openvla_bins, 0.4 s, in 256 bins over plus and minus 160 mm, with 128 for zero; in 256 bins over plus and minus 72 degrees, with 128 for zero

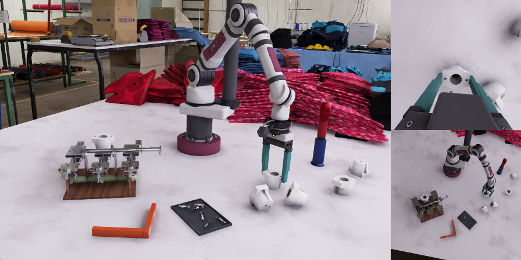R 240 135 1096, -2 95 30, 64 24 -73, 63. Camera 495, 3 -95 -30

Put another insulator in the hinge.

107 97 111 128 137 131 161
